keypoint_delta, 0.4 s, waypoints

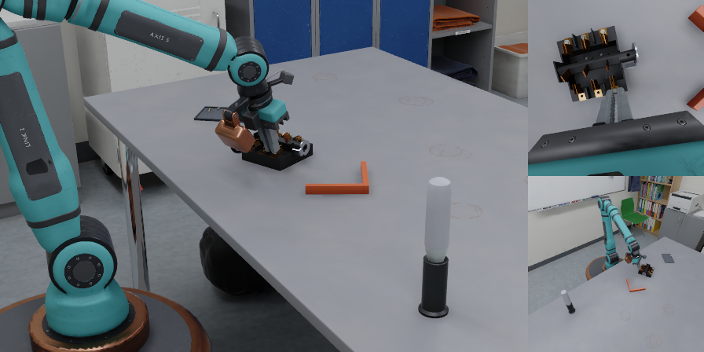R -7 708 1807, 21 94 26, 76 1 -65, 7. Base. Camera 764, -1 40 92, 100 3 0

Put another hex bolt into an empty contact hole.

R500506503504500495496500501 B500500500
